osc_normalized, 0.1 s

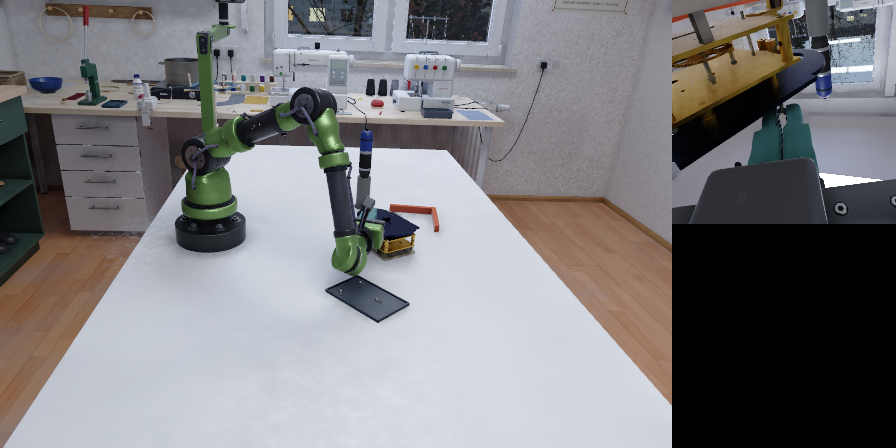R 384 -54 93, 30 95 4, -95 30 0, 6. Camera 222 -1189 571, 7 91 -41, 100 -5 4

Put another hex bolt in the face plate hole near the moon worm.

[0.002, -0.003, -0.004, 0.000, 0.000, 0.000, 1.00]
